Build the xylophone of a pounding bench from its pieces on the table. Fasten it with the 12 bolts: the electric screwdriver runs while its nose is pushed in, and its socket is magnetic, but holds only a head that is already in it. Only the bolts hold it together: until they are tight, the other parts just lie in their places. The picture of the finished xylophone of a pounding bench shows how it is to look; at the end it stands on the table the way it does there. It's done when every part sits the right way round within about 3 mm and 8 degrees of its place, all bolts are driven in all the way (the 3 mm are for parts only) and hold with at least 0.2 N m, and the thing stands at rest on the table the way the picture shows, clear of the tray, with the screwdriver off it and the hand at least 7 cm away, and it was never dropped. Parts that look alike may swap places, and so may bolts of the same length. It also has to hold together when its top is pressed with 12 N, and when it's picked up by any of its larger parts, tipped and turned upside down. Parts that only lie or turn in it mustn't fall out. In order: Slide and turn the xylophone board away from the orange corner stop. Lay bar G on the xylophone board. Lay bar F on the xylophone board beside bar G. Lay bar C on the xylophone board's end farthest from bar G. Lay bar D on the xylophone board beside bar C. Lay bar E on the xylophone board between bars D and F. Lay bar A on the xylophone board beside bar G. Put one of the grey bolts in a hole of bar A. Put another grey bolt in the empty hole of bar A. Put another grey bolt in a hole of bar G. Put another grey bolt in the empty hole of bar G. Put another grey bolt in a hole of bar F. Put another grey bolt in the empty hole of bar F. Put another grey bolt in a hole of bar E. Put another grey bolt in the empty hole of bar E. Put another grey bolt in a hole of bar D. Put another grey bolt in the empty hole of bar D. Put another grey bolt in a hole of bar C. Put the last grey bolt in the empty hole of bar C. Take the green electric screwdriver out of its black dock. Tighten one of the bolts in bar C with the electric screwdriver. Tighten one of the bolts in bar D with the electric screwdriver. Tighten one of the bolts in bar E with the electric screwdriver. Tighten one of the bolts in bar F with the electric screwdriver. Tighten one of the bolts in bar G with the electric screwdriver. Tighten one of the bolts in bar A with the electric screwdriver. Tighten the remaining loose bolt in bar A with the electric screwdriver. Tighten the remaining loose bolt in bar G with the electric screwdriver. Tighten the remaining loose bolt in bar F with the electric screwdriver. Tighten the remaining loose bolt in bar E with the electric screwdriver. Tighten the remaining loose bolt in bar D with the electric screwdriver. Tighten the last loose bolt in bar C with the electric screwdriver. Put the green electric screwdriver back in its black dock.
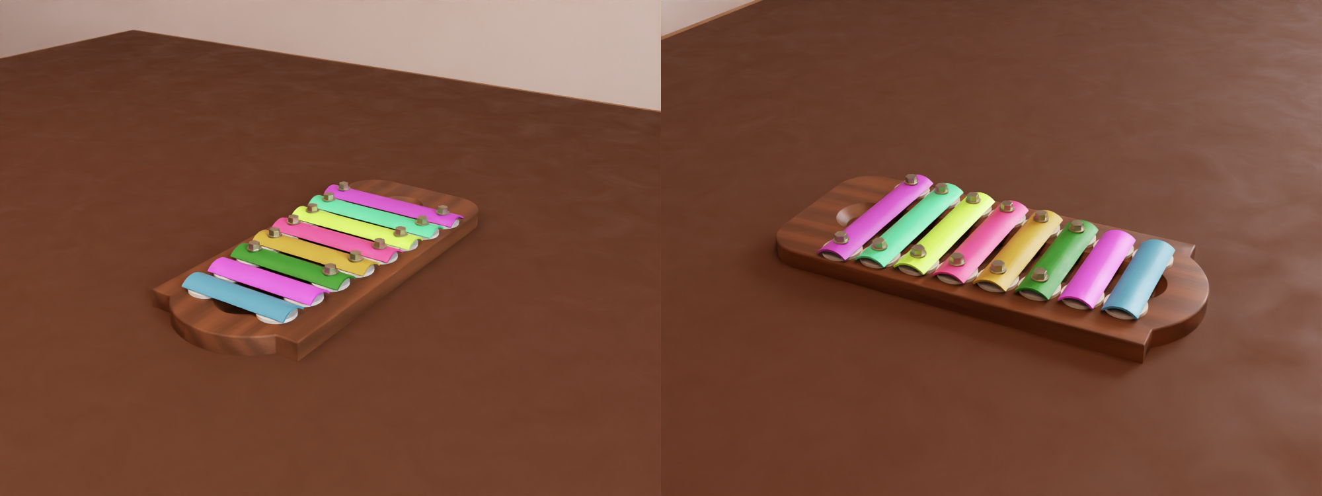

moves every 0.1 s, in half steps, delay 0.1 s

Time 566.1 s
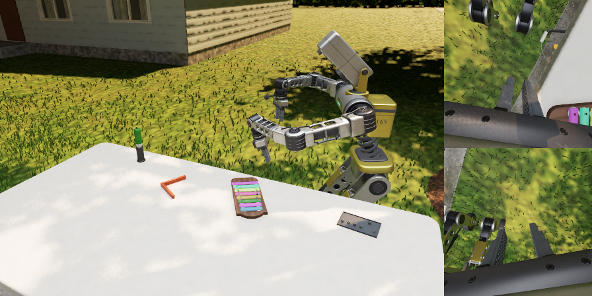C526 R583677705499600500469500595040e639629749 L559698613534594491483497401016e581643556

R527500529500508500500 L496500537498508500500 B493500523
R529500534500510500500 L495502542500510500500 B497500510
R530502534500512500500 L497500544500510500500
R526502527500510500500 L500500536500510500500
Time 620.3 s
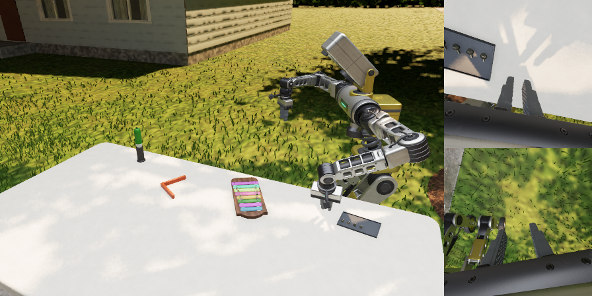C526 R590677710499600500475500597040e649629751 L607703517523590537412503548016e659621493

L587500443529502486500
L585496441529502486500
L575496444527502486500
L561500452523502489500
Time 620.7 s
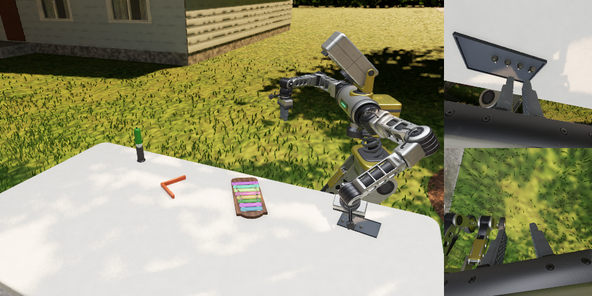C526 R590677710499600500475500597040e649629751 L625702505532577556413501549016e662617494

L542508467518502493500
L521518487
L508524498502500498500
L504520502
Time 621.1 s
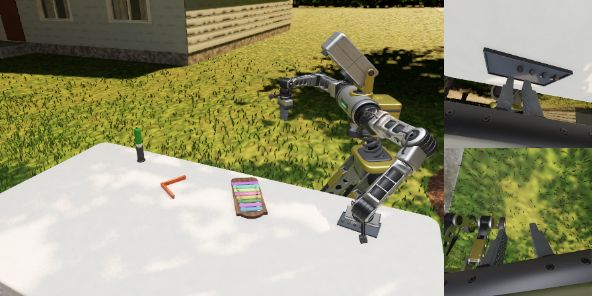C526 R590677710499600500475500597040e649629751 L631706500535571562413499549016e660620493

L500512502
L500504500
hold
hold
hold
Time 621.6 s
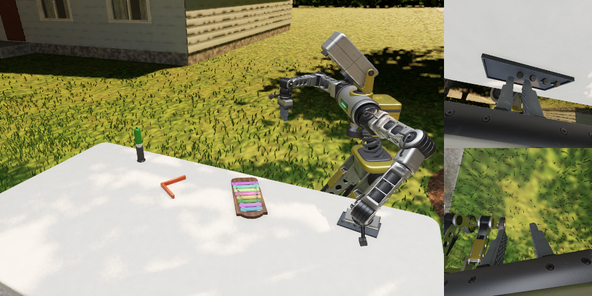C526 R590677710499600500475500597040e649629751 L631707501535571562413500549016e659621493

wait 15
L500504500
L502512500
L502516500
L500514502
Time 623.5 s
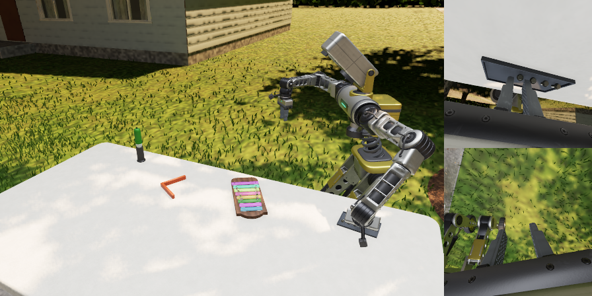C526 R590677710499600500475500597040e649629751 L632709501535571562413500549016e659621493

L498510502
hold
hold
L500502500500500500497
hold
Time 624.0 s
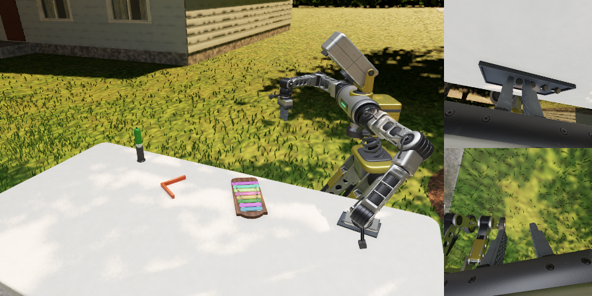C526 R590677710499600500475500597040e649629751 L632710501535570562413500550016e658622493

L500502500500500500497
hold
L498502500500500500497
hold
hold
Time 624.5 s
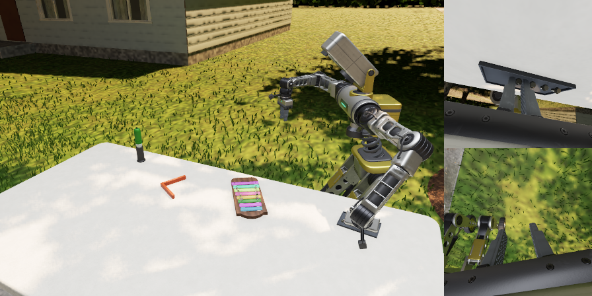C526 R590677710499600500475500597040e649629751 L632710501535570562413500550011e658622493

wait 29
L500498500
L500490500
L498478500498500500500
L494468504498500502500
L485470511496502504500
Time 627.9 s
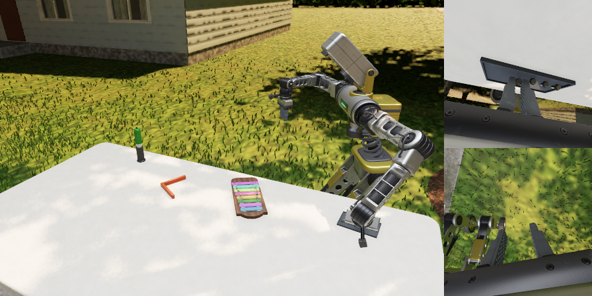C526 R590677710499600500475500597040e649629751 L631707501535571561413500550011e660620493

L461484524488502509500
L438496538483502513500
L421500551481502517500
L411500557479504517500
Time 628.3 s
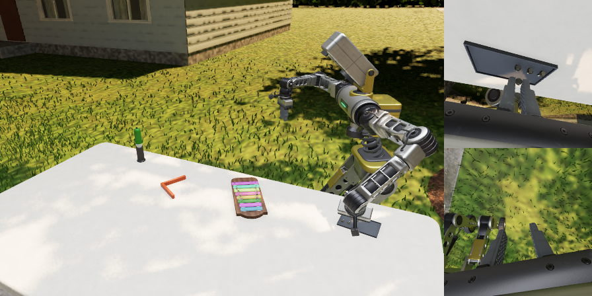C526 R590677710499600500475500597040e649629751 L621704507530579553414498551011e661619493

L407500558477504517500
L407500556477504519500
L407498556477504519500
L407496558477504519500
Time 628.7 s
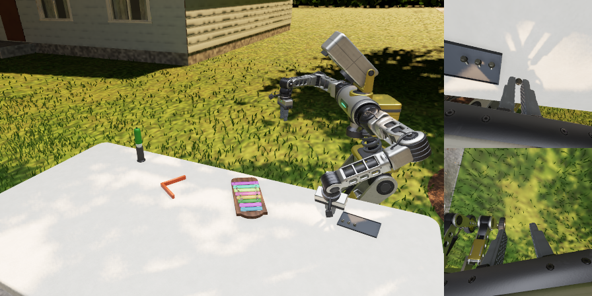C526 R590677710499600500475500597040e649629751 L601704520520591537416496555011e654625493

L409496557477504519500
L409496557477504517500e432542510
L409498555477504517500
L409498553475504517500
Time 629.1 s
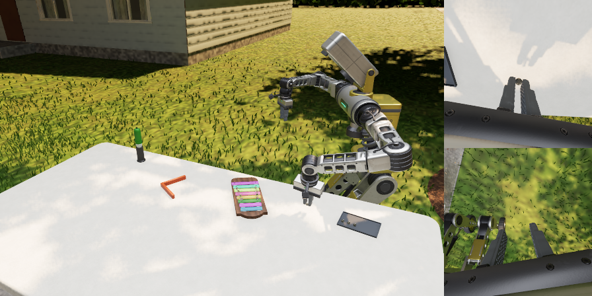C526 R590677710499600500475500597040e649628751 L580703533508598520419495558011e639634495

L407496556475504517500e412540535
L403494558475504517500
L403492558475504517500
L407492558475504516500
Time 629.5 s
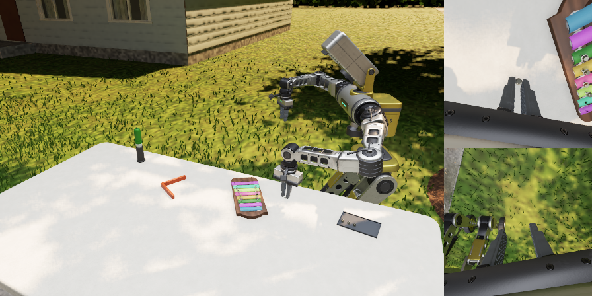C526 R590677710499600500475500597040e649628751 L559702545495600501422496562011e618643505

L411492555475504516500
L413492553475504516500
L413494549475506516500
L413494549475506516500
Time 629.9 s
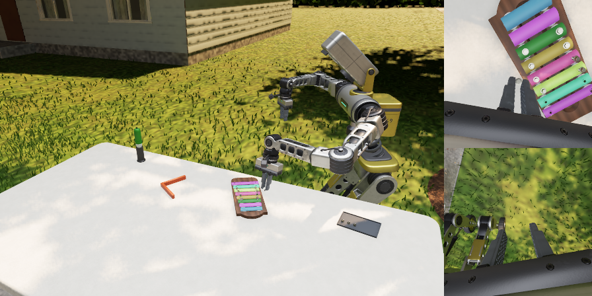C526 R590677710499600500475500597040e649628751 L539700557484597482424499565011e601646522

L411494551475504516500
L415496551475504516500
L426498544479504513500
L444504535483504509500
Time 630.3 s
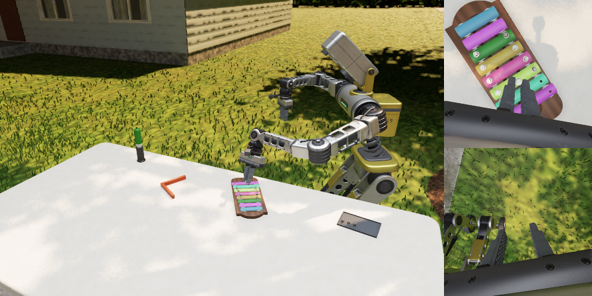C526 R590677710499600500475500597040e649628751 L520699569472590465426503567011e589645542

L469516520490502505500
L486526507496502502500
L496524498
L500516498
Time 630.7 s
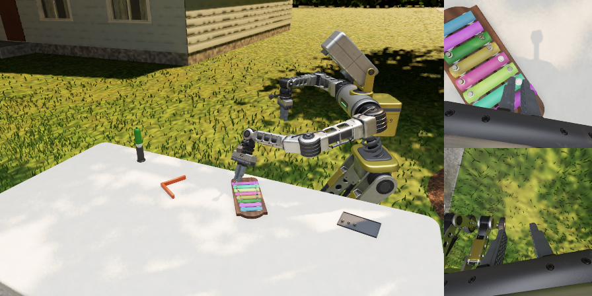C526 R590677710499600500475500597040e649628751 L514702573469586460426505568011e587646550

L502508498
hold
hold
hold
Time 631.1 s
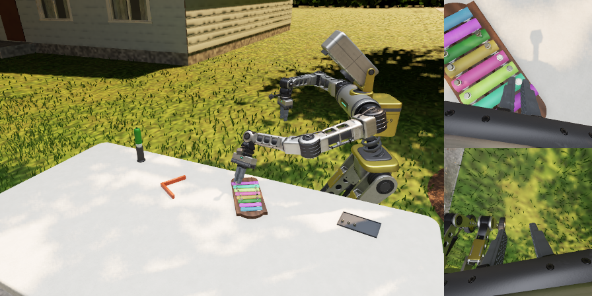C526 R590677710499600500475500597040e649628752 L514703572469586460427505568011e587646549

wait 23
L500502500
L498504500
L498506500
L498506502
hold
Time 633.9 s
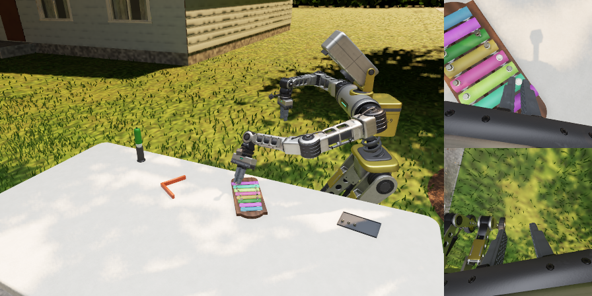C526 R590677710499600500475500597040e649628752 L514704572469586460427505568011e587647550

L500502500
L500504500
hold
L500504502
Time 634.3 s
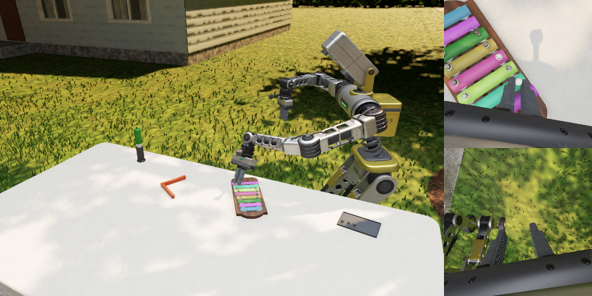C526 R590677710499600500475500597040e649628752 L514705572469586460427505568011e587647550

L498504500
hold
L500502498
L500504500
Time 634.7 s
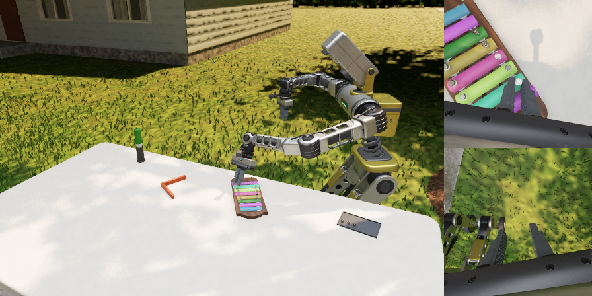C526 R590677710499600500475500597040e649628752 L514705572469586460427505568011e587647551

hold
L500500500
hold
hold
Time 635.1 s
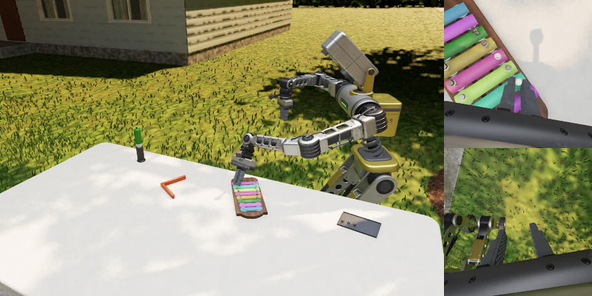C526 R590677710499600500475500597040e649628752 L514706572469586460427505568011e587647551

hold
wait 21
L500500500500500502505
hold
hold
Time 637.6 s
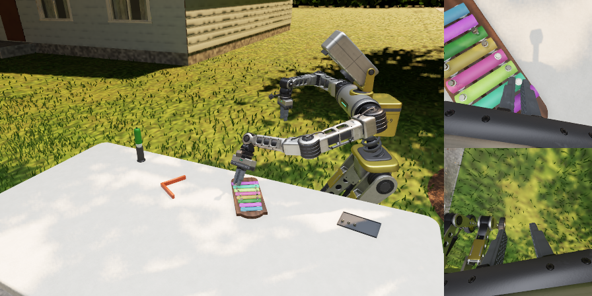C526 R590677710499600500475500597040e649628752 L514706572468586460427504568016e587647550

hold
hold
hold
hold
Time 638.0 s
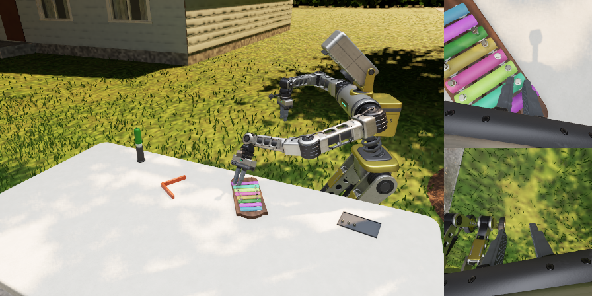C526 R590677710499600500475500597040e649628752 L514706572468586460427504568016e587647550

hold
hold
hold
hold
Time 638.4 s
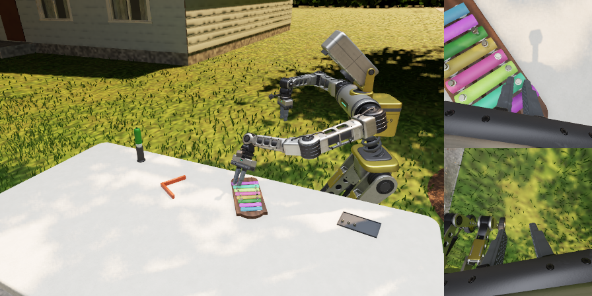C526 R590677710499600500475500597040e649628752 L514706572468586460427504568016e587647550

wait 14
L500496500
L500492500
L500484500
L502478500
L506472496502500498500
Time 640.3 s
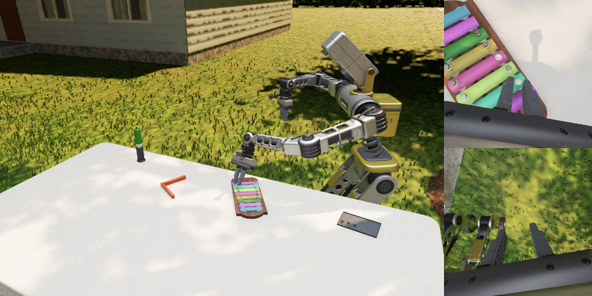C526 R590677710499600500475500597040e649628752 L514703572468586460427504568016e587646549

L517474487506498496500
L541488474512498493500
L562502460517498489500
L577510453521496487500
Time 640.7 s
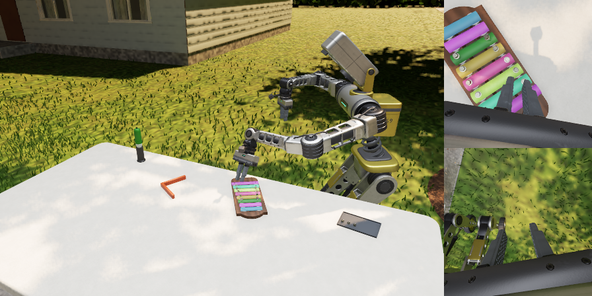C526 R590677710499600500475500597040e649628752 L520699568472590466426503567016e591645537

L587512453525496484500
L591510451527496484500
L591508449527494484500
L589506449525494483500
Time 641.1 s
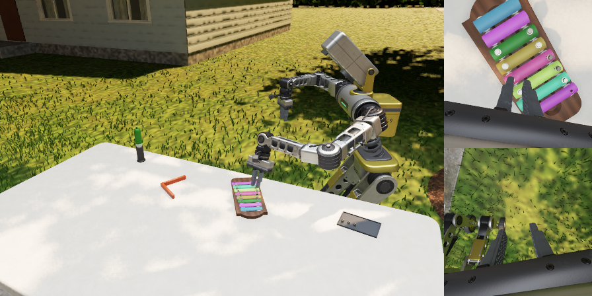C526 R590677710499600500475500597040e649628751 L539701557482597483424498565016e605645517

L589504449525496483500
L589506447525496483500
L587508445525496483500
L585504443527496480500
